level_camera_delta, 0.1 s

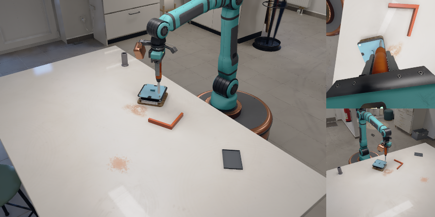R -23 728 1388, 0 100 0, -22 0 -97, 31. Base. Camera 1691, 0 57 82, 100 0 0

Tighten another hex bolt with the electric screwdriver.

R498503495504500497469 B500500500
